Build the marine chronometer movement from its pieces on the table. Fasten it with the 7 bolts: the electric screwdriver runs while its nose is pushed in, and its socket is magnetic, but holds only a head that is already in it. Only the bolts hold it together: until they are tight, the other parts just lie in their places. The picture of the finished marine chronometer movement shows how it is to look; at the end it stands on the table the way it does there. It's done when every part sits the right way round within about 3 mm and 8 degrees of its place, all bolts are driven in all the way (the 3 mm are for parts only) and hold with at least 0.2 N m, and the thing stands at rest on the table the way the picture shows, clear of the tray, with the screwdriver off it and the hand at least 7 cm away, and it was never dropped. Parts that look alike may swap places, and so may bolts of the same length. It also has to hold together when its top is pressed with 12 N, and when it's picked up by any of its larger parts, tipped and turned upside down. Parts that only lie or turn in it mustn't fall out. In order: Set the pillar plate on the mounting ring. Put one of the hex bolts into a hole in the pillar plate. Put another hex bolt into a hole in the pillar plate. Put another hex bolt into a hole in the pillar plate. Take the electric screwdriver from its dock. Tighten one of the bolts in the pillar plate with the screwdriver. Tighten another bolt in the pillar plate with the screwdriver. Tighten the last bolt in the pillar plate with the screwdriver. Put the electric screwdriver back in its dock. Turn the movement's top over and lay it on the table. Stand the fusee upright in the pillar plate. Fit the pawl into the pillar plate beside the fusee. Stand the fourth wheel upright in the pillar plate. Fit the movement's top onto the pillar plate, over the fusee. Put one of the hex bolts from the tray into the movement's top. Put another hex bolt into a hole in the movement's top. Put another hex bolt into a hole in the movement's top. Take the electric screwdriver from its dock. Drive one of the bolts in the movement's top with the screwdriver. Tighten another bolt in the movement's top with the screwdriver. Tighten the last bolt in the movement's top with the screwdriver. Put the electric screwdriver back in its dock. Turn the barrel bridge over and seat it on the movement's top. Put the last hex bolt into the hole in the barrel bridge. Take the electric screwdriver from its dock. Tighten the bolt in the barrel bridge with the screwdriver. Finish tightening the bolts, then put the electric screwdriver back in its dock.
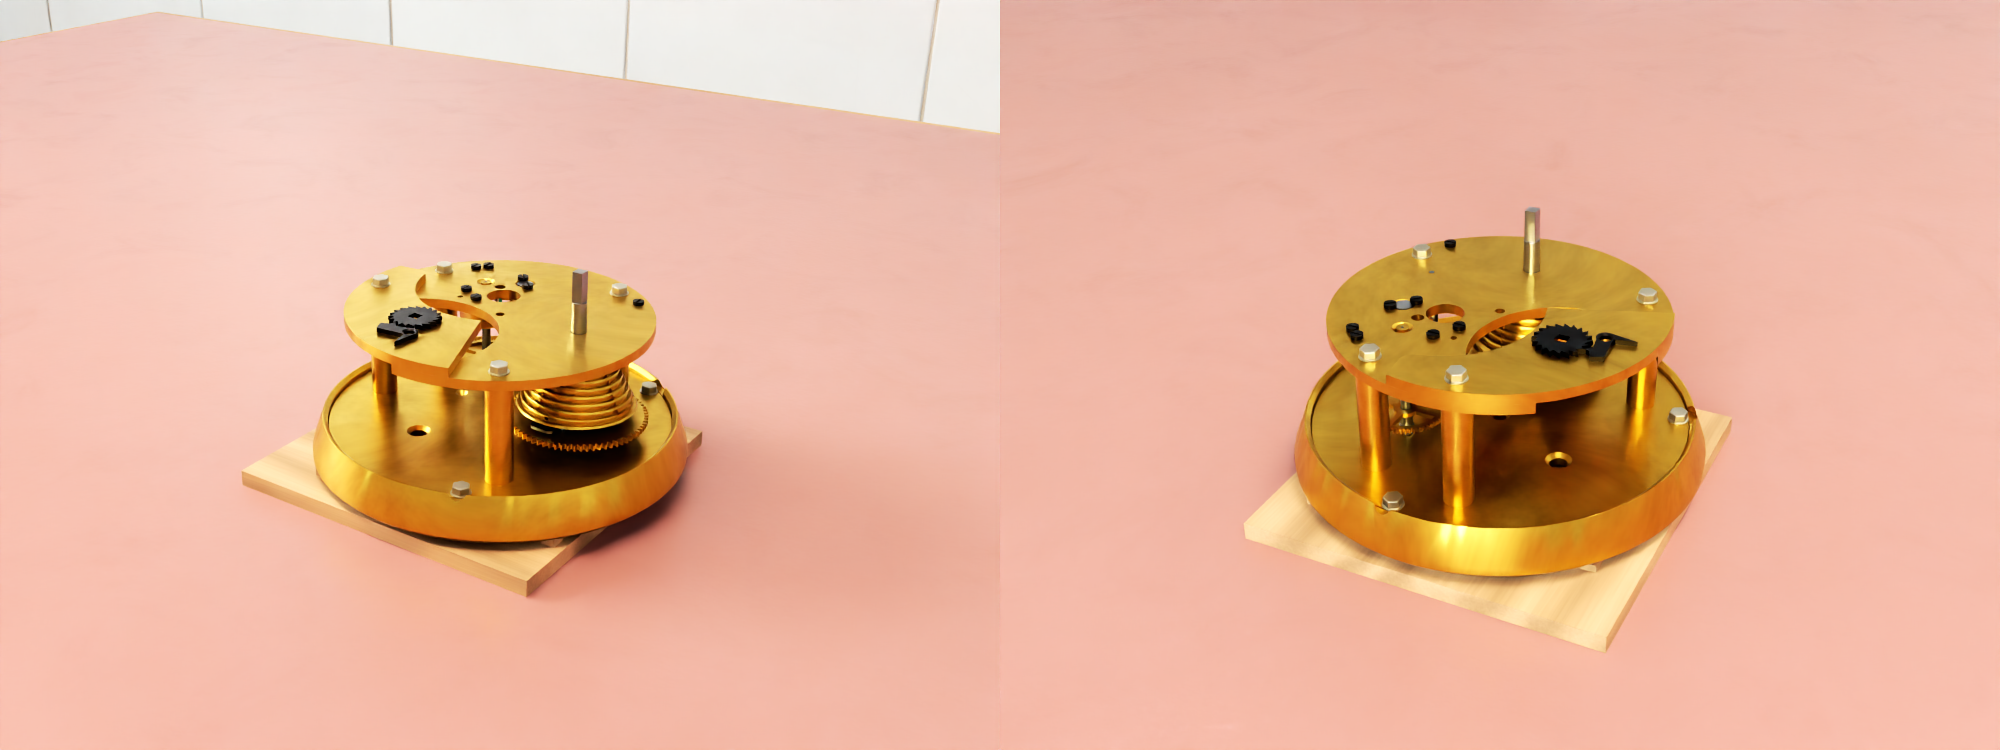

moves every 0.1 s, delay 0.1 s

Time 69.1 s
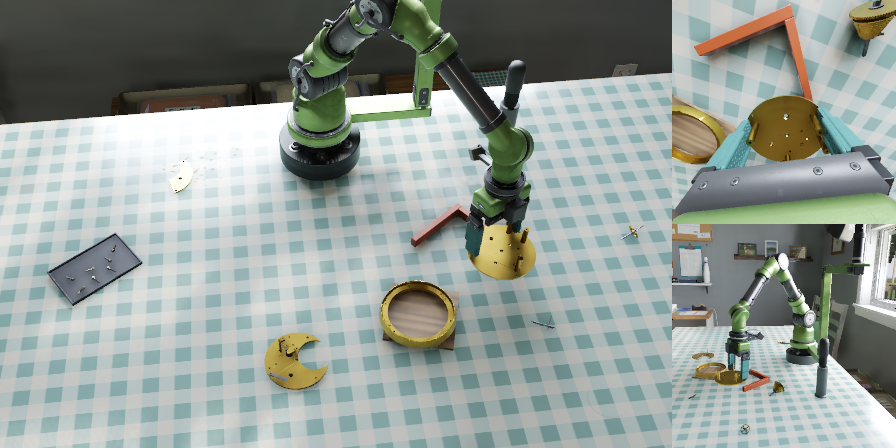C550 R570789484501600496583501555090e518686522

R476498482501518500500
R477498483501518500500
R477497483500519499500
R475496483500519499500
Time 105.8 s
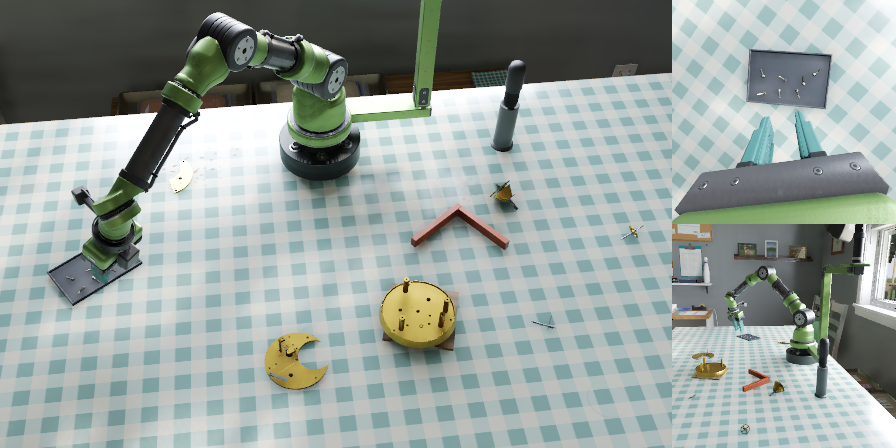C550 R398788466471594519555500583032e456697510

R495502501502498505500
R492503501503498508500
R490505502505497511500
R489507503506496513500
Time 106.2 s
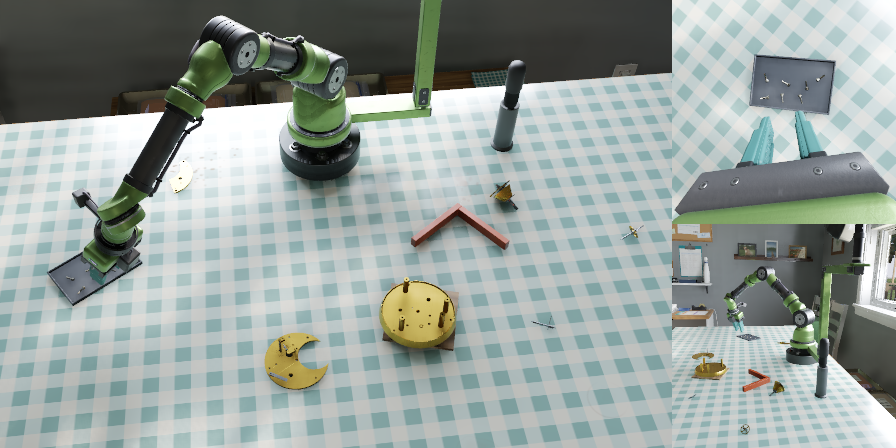C550 R395789466462590522553502585032e458699506

R488508503507496514500
R487507503507496514500
R487506503508496514500
R487506503508496514500
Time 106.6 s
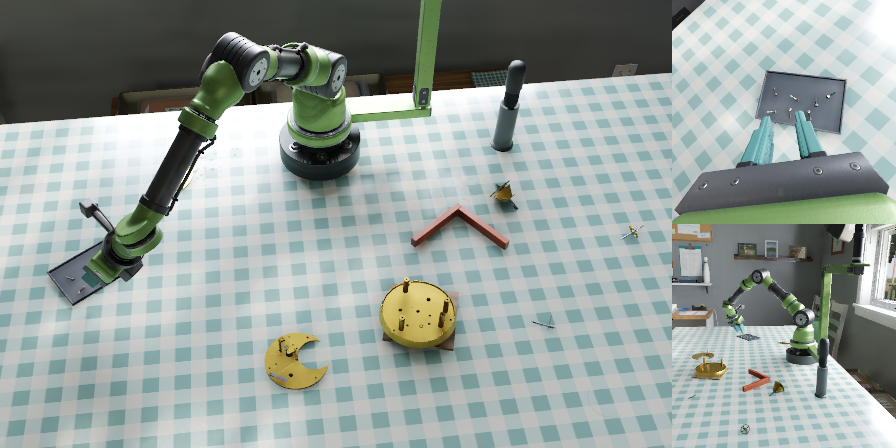C550 R391792467445579527547503588032e462702502

R487506502508496514500
R488506503508496514500
R489504502507497512500
R491503502506498510500
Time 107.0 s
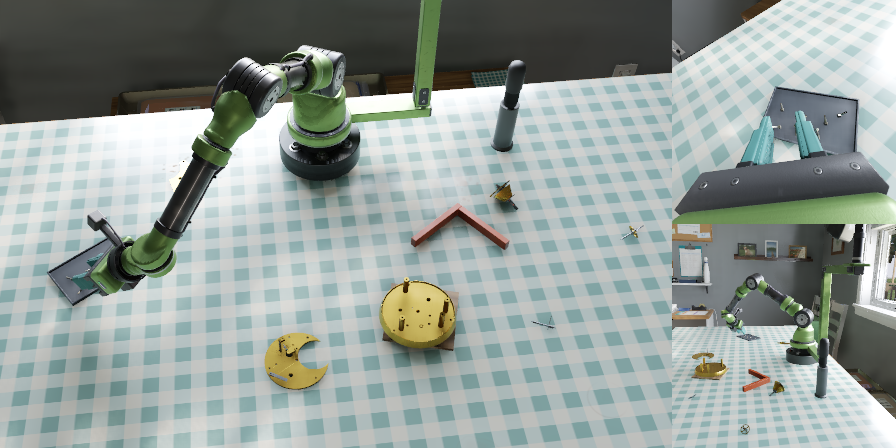C550 R385795468428562532541502591032e467709494

R493503501504498508500
R496502501503499506500
R498501501
R499500500
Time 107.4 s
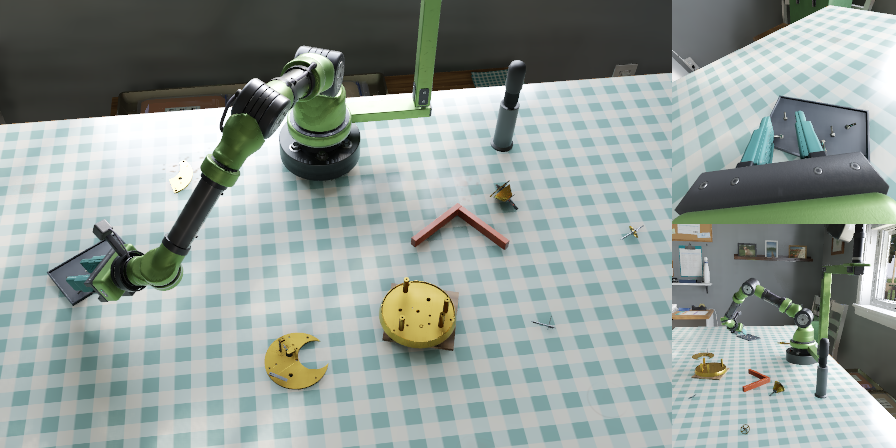C550 R382796469420550534539500592032e470715490

hold
hold
hold
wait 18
R499501500500499500480
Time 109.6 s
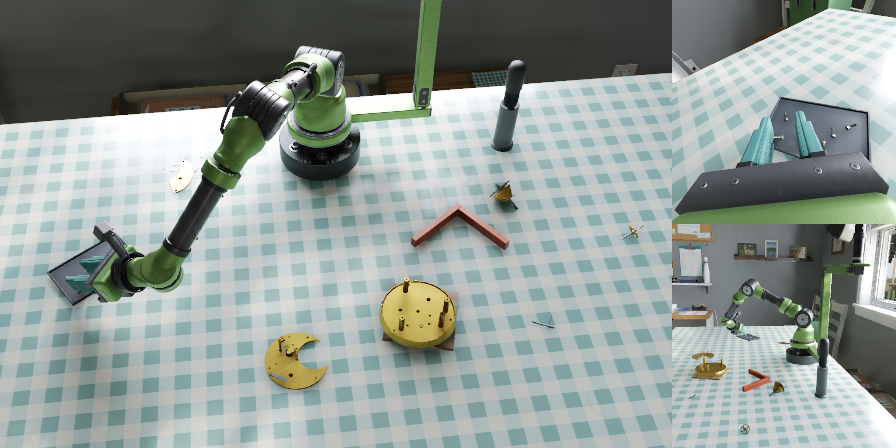C550 R382796469420550534539500592032e470715489

R499501501
R498501501
R498501501
R498502501
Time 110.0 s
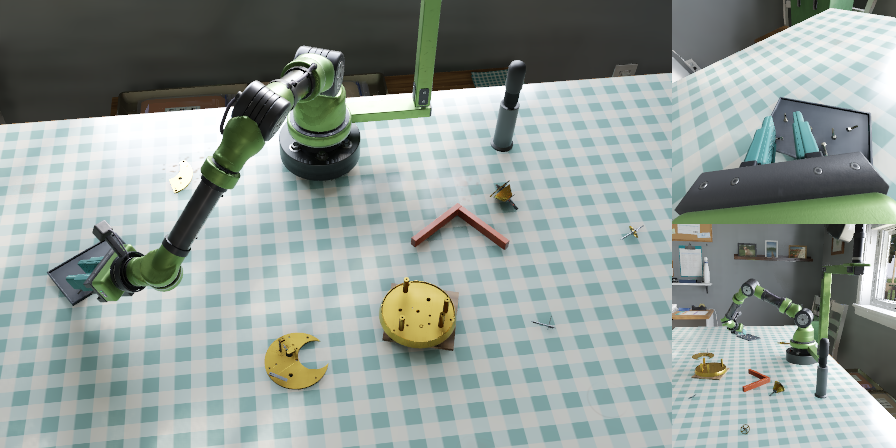C550 R381796469420550533538500592020e469715489

R498502501
R497502501
R497502502500499500500
R496503503
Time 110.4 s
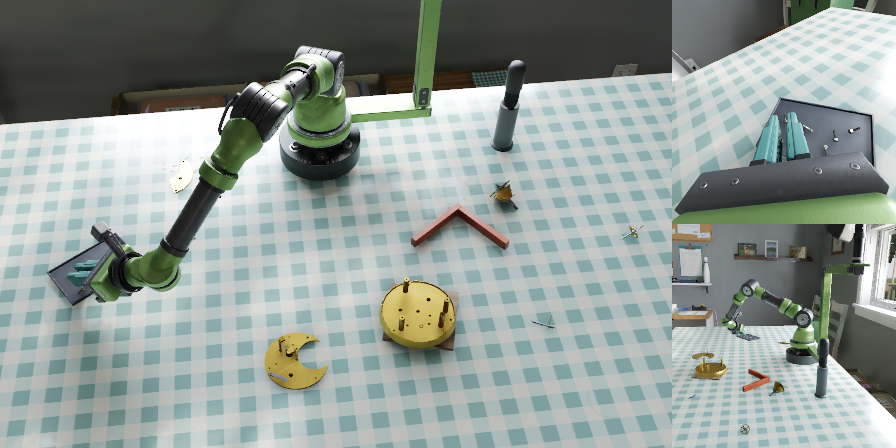C550 R380797470420550533538500592012e469716489

R494504503
R493504502
R494504502
R495504502
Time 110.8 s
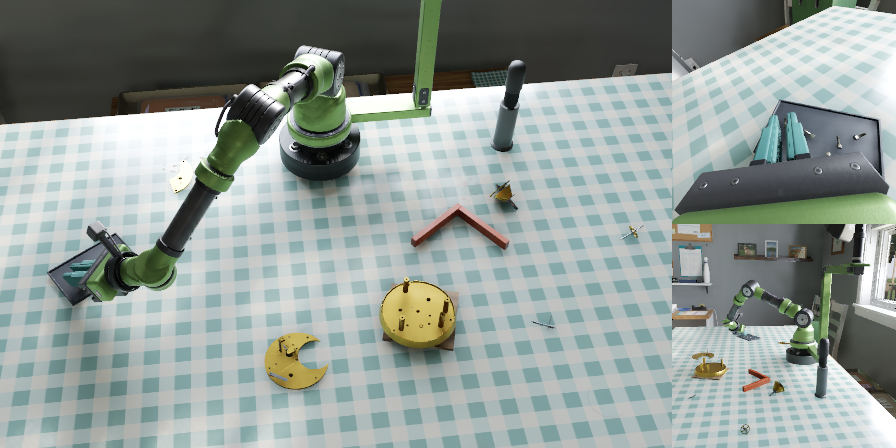C550 R377799471420550533538500593012e467717489

R496503502
R498502501
R499501500
R500500500500500500488
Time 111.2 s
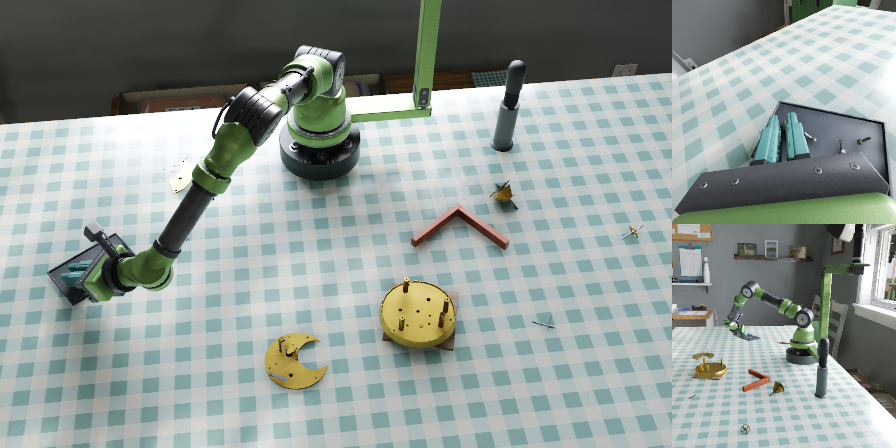C550 R376800471420550533538500593012e466718489

hold
hold
hold
hold
hold
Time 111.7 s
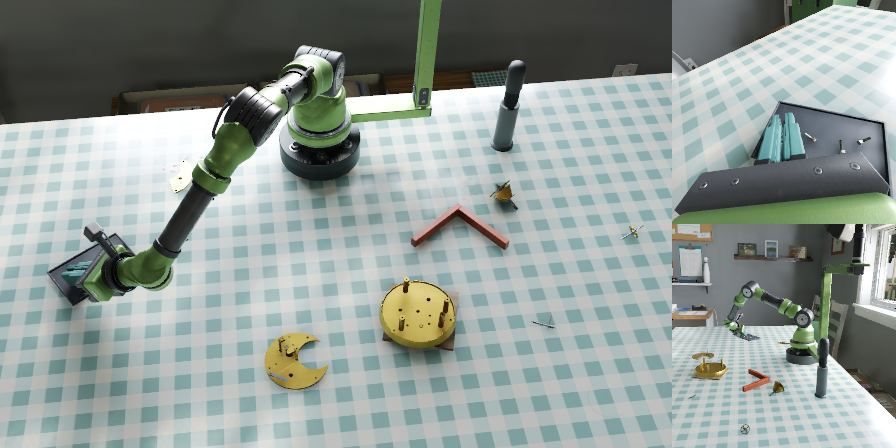C550 R376800472420550533538500593006e466718489

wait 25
R500499499
R501496499
R505492497501500498500
R511489493501499496500
R518488488502498494500
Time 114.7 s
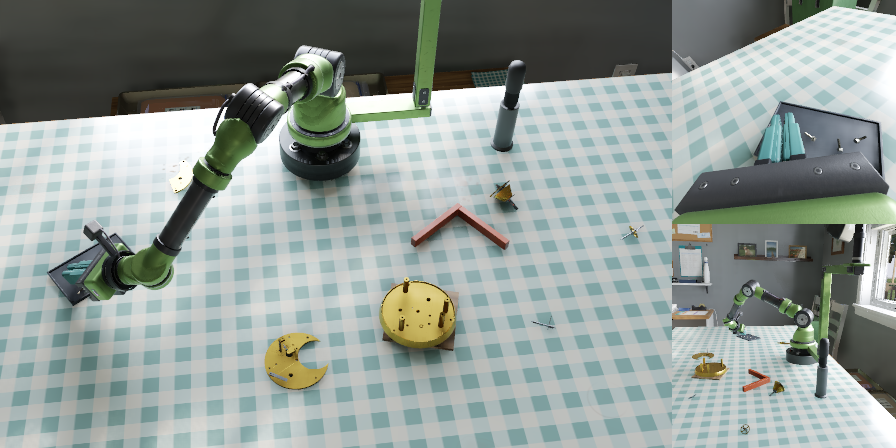C550 R378797470421551533537499593006e466717490

R527488483503498490500
R535489479504497487500
R540491477504496486500
R544494476504496485500
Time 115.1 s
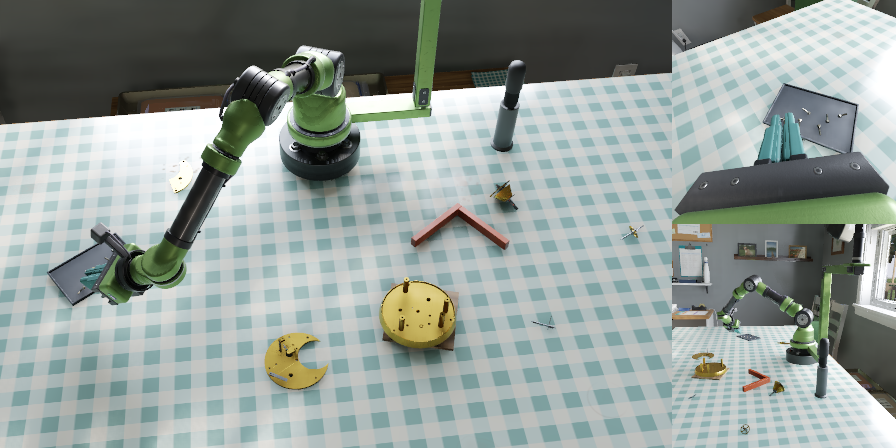C550 R391792463428562532532489594006e469710492

R546494476504496485500
R547495477504495485500e504493504
R548496478504494484500
R548496480503494484500
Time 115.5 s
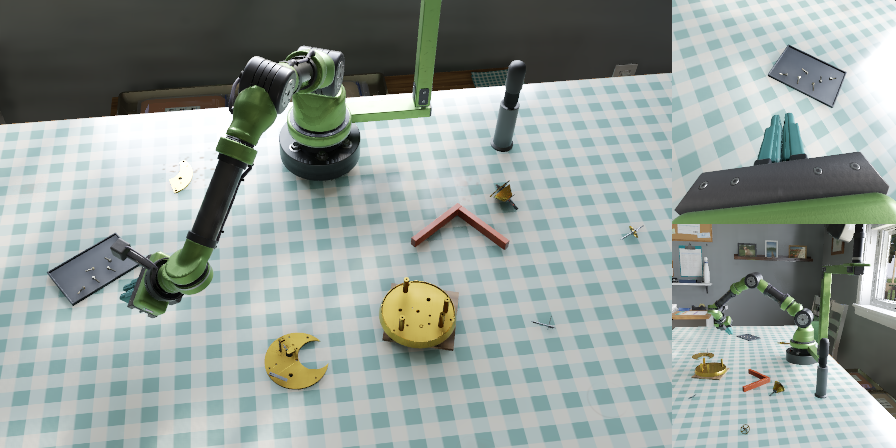C550 R411790453441575531521477595006e472706494

R551496482502494484500
R552497484502494485500
R552497485502494485500
R552497486502494484500
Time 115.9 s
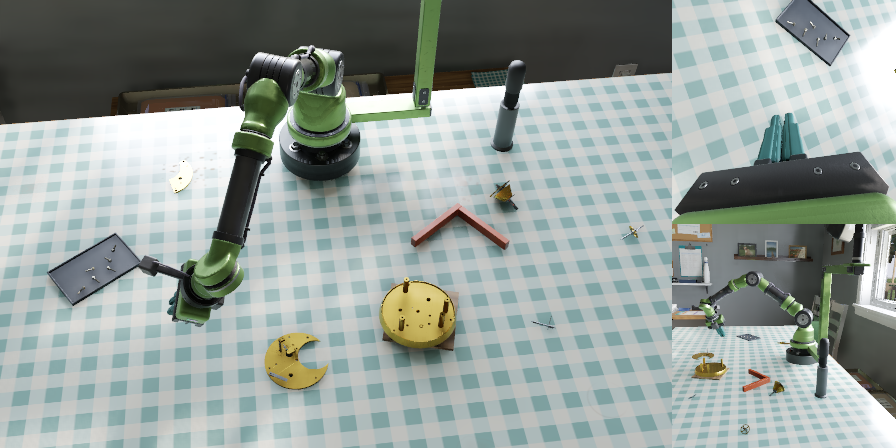C550 R433788445457585530506470595006e475704495

R551497487501493484500
R551498488501493485500
R552497489501493485500
R553498491500493484500
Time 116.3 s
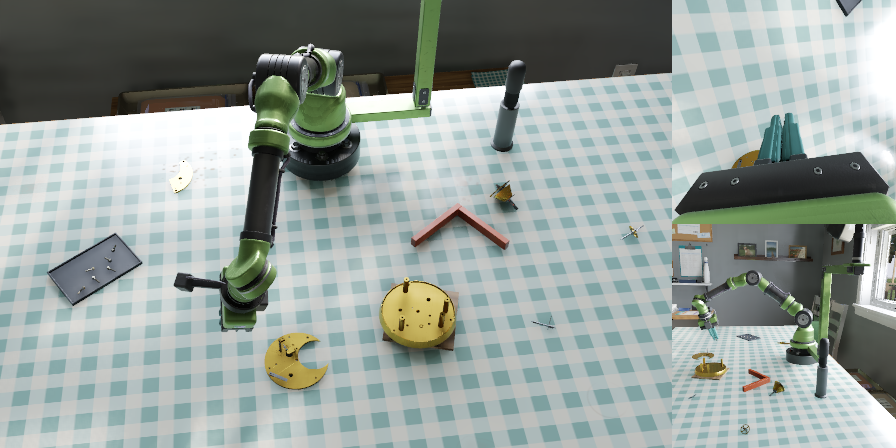C550 R456787440475593528489468594006e478703495

R552499493499493484500
R552500495499492484500
R553500497499492484500
R554500499498492484500
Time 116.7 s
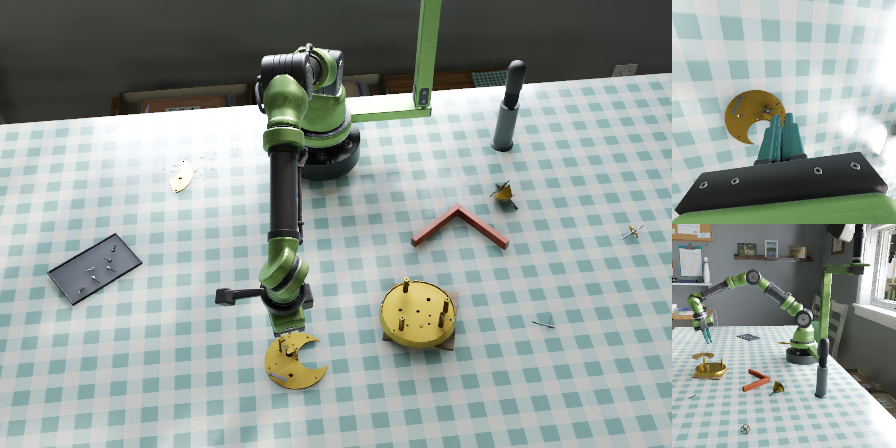C550 R482787437497597525469475592006e480703495

R554501500497492484500
R553501501497492484500
R553501503497492485500
R549503504497493486500
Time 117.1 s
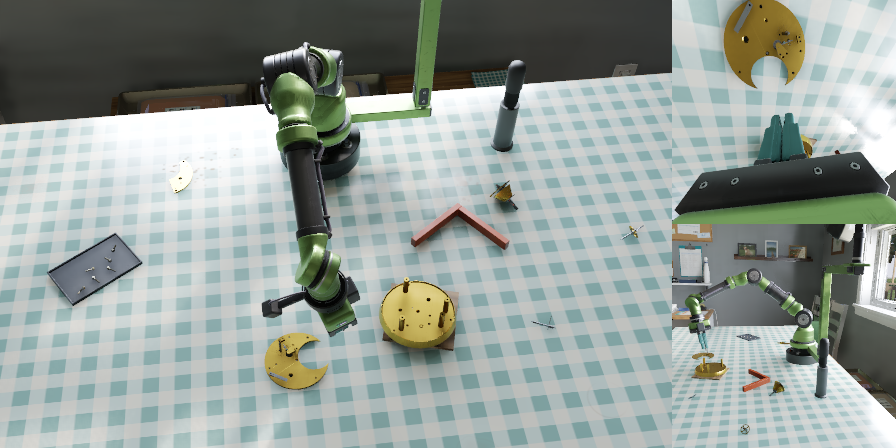C550 R503787437515596523455486588006e481702495

R543507504497494487500
R533511504497496490500
R523513504498497494500
R514513503499498496500
